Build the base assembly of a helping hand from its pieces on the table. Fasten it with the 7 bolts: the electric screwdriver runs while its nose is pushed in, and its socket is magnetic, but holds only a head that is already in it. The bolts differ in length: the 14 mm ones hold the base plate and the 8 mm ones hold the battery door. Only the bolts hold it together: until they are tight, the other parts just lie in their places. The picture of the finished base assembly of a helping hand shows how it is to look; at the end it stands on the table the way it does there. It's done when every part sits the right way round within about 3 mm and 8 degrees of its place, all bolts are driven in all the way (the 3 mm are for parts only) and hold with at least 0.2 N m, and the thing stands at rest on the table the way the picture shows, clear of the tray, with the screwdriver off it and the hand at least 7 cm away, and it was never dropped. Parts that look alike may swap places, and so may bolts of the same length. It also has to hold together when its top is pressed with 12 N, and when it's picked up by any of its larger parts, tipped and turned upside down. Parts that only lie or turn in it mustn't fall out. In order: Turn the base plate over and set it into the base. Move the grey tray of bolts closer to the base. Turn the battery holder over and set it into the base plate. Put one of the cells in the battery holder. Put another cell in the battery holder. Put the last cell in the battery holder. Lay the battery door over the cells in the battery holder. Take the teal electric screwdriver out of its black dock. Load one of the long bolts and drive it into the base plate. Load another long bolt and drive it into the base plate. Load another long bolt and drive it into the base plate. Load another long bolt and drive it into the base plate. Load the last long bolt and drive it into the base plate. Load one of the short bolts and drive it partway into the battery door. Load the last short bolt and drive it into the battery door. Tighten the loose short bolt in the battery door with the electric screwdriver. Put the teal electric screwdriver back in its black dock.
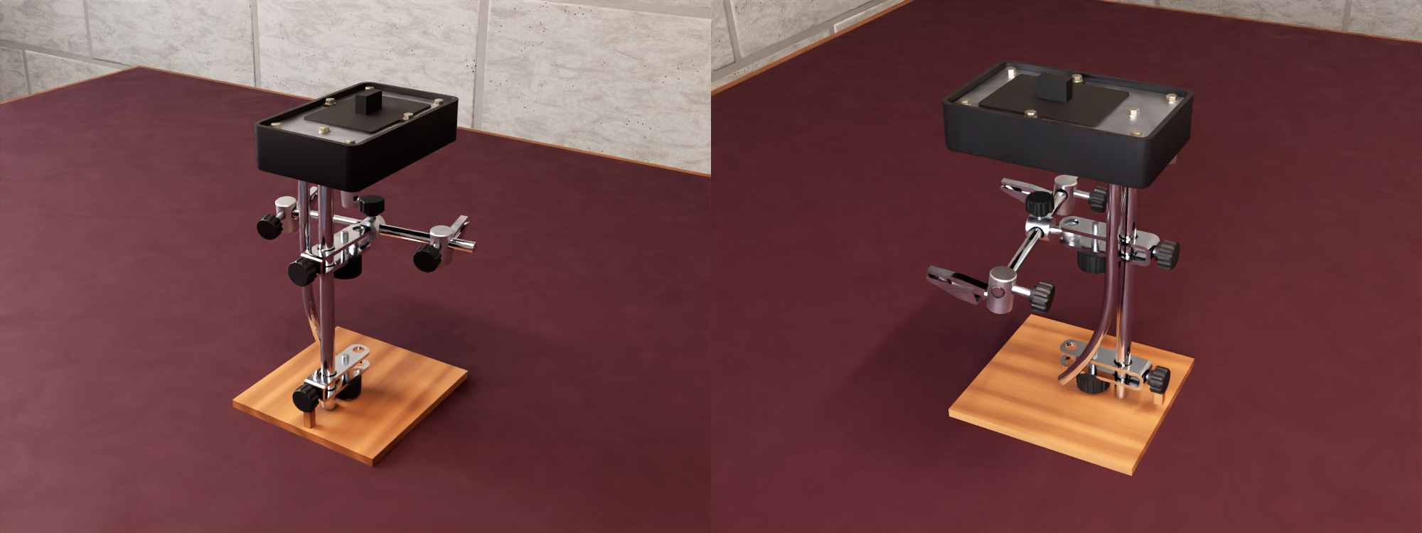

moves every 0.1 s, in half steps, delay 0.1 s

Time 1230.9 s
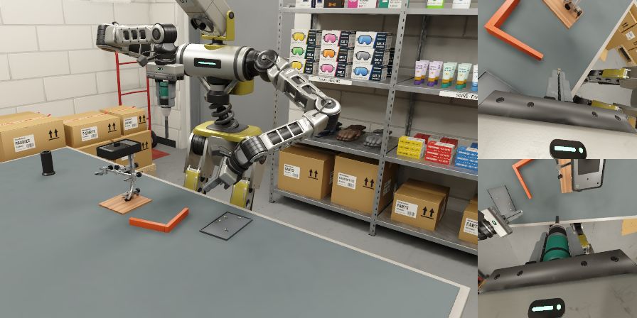C519 R446567569499600500412499548034e389518616 L475626548430566529517476596002e571570569

R576528476 L449452559494520567500
R559528479 L454456553494516561500
R544528484 L463464545494512552500
R524528490 L475476532495506537500
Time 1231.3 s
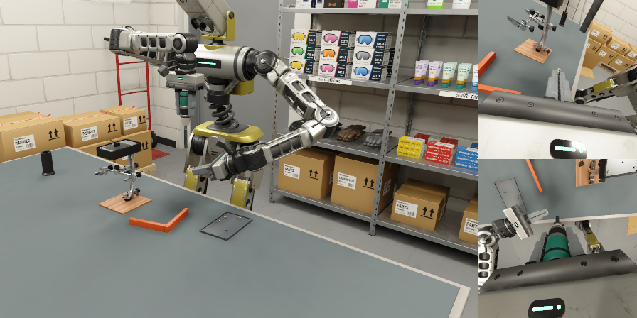C519 R460573564499600500412499548034e402520608 L465616559412530538538492592002e571579576

R510524496 L485486519496502521500
R503516500 L495494509499502510500
R500510500 L497498503
L500500500
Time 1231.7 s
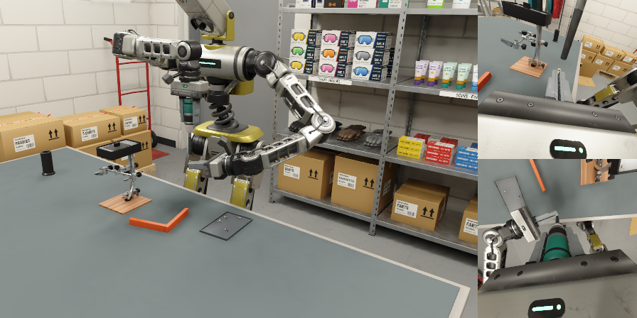C519 R463578563499600499412499548034e405523606 L462614563410517540540500592002e569585580

hold
hold
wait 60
R500504500
R500512500
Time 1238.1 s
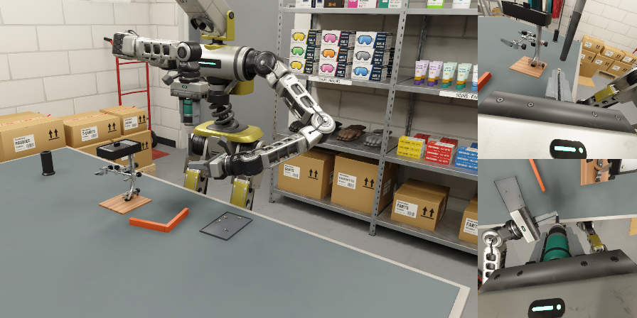C519 R463579563499600499412499548034e405524606 L462614563410518540540500592002e569585580

R501516499
R501514499
R501512499
R500510500
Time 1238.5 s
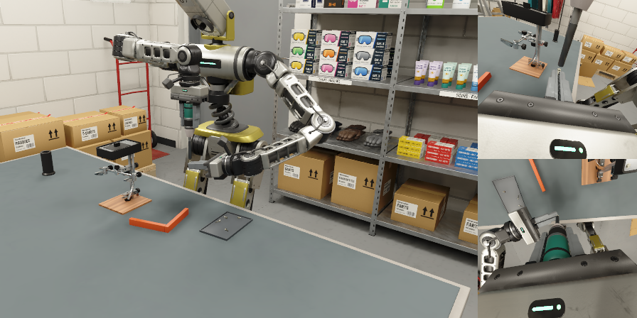C519 R463582563499600499412499548034e405525606 L462614563410518540540500592002e569585580

R499508499
hold
R500500497
R503500497 L500498500499500501500
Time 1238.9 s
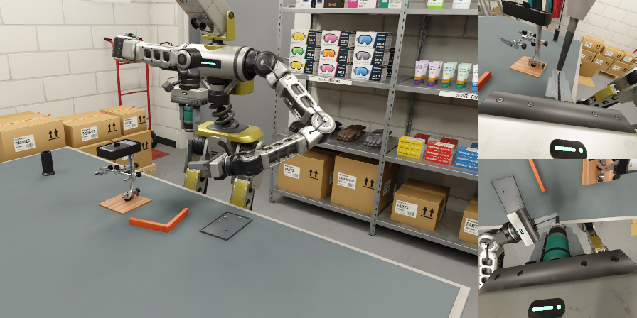C519 R463584562499600500412499548034e405526606 L462614563410518540540500592002e569585580

R504500499
R503500503
hold
R500500503 L499498501
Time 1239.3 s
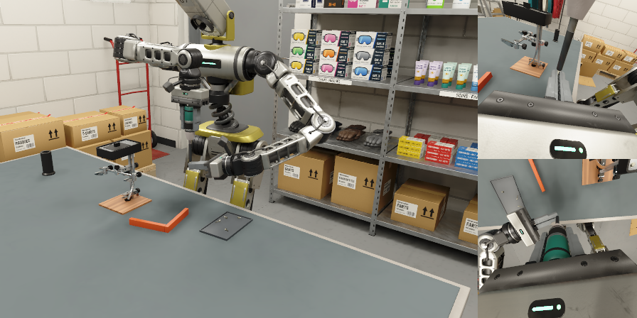C519 R463584562498600500412499548034e406526605 L462614562410518539540500592002e569585580

R499500501
R497500503
R497500500
R497500497
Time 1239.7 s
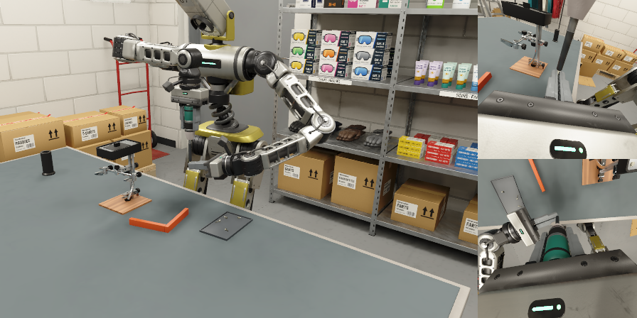C519 R463584563499600499412499548034e405526606 L462614563410518539540500592002e569585580

R500502497
R501504499
R503510500
R501516501
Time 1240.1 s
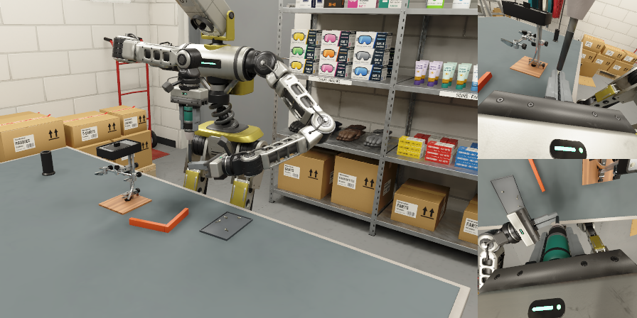C519 R463584562499600500412499548034e405526605 L462614563410518539540500592002e569585580

R500514500
R500510500
L499494501503500506500
L499494501506500511500
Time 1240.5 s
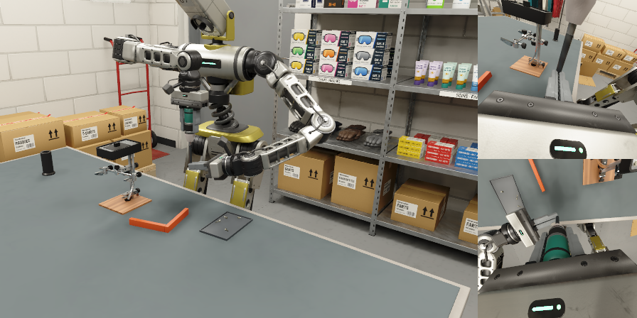C519 R463585562499600499412499548034e405527605 L462614563410518539540500592001e569585580

L499494501507500515500
L497494500506500517500
L497496500506500517500
L497496500507500518500
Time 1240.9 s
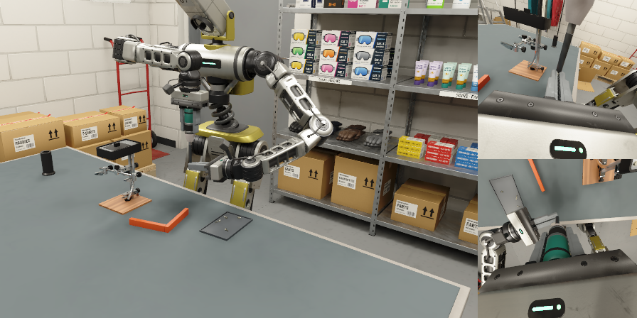C519 R463585563499600500412499547034e405527605 L462614563409509540540500592002e568588582

hold
L500496500503498506500
R500502500
R500498500
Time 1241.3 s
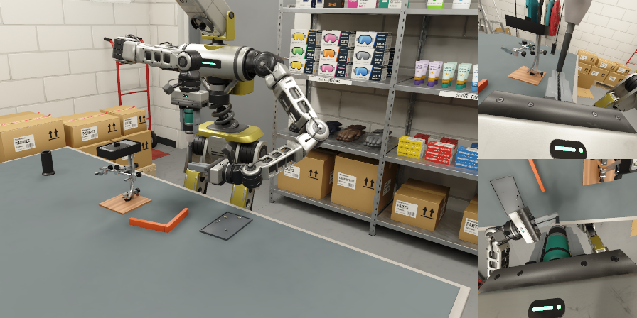C519 R463585562499600499412499547034e405527605 L462614563408501540540500592002e566591584

R499494501
R499492501
hold
R500496500 L500502500500500500500
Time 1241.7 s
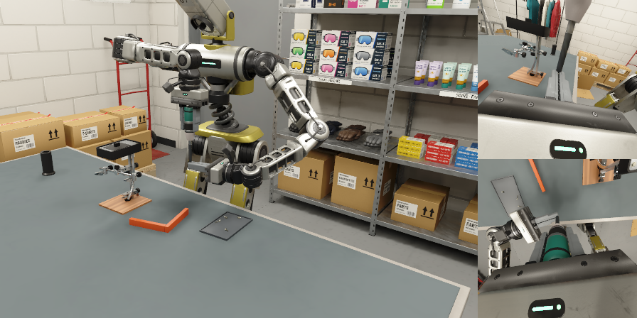C519 R463584562499600499412500548034e405526606 L462613563408500540540500592001e566591584

hold
hold
hold
hold
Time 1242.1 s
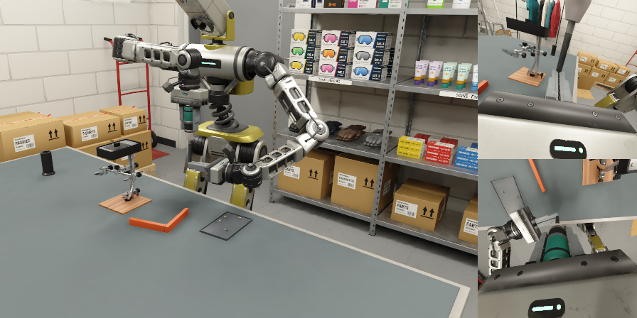C519 R463584562499600499412499548034e405526605 L462613563408499540540501592001e565591584

hold
hold
hold
hold
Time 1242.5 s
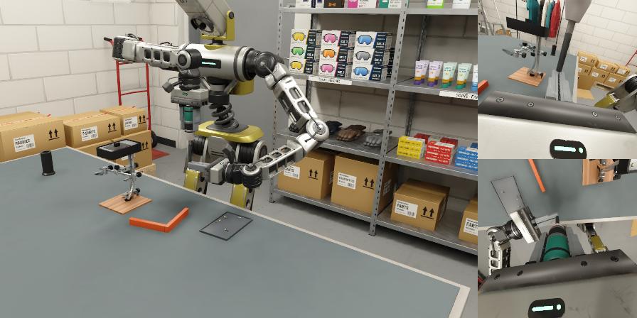C519 R463584562499600499412499548034e405526605 L462613563408499540540500592001e565591584

hold
hold
hold
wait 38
L501502501499500499514
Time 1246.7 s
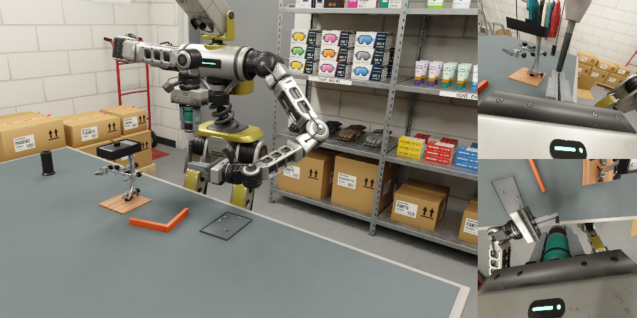C519 R463584562499600499412499548034e405526605 L462613563408499540540500592002e565591584

L501502501499500499508
hold
L506500497
R500498500 L511500494501500499500
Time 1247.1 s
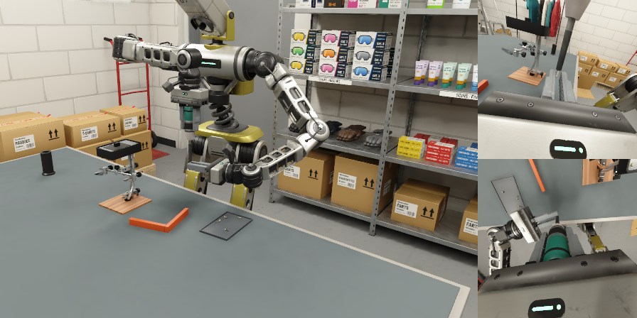C519 R463584562499600499412499548034e405526605 L462614563408500540540501592010e566591584

R501492501 L521502490503500497500
R500484500 L528502488506500494500
R493474499 L529506484512500481503
R481468493 L526510481521498470503
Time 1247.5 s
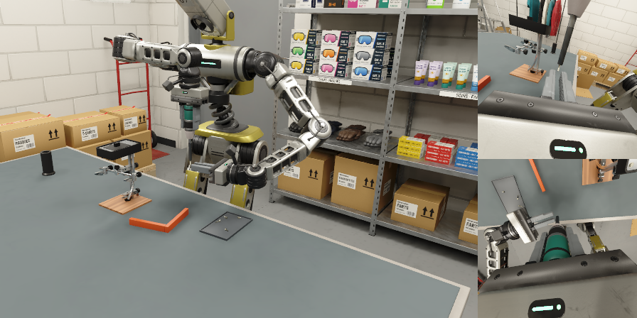C519 R463582562499600499412499548034e405526606 L466614561408501540540498592010e568589584

R464466488 L522514480529494458496
R447466483 L519520483536490448500
R432468476 L515520481537486444500
R422472469 L515520481538484443500
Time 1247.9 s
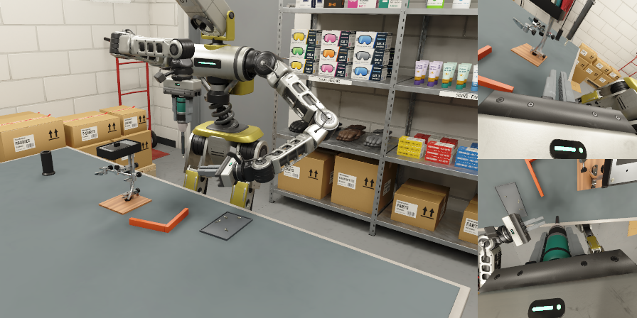C519 R456576560499600499412499548034e402523608 L471617557410520538531469590007e573581579

R416474466 L517520480538478443500
R416474466 L518520481537474444500
R416474469 L519520480536470446500
R419474469 L519520480533468446500
